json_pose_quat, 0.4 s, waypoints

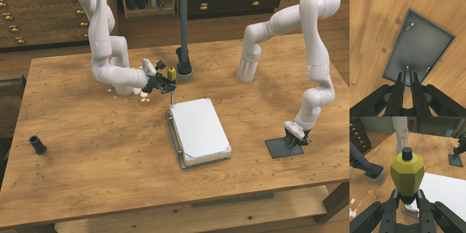R 270 -114 227, -28 77 -57, 94 34 0, 32. L 521 409 35, -2 3 -100, -88 -48 0, 10. Camera 1148 -214 1131, -61 8 -79, 14 99 0
{"right": {"position": [0.270, -0.114, 0.227], "rotation": [0.382, -0.508, -0.725, -0.265], "gripper": 0.032}, "left": {"position": [0.521, 0.409, 0.035], "rotation": [0.007, -0.859, 0.512, 0.014], "gripper": 0.010}}

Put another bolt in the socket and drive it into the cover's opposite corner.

{"right": {"position": [0.270, -0.115, 0.226], "gripper": 0.000}, "left": {"position": [0.521, 0.407, 0.029], "rotation": [0.007, -0.859, 0.512, 0.013]}}
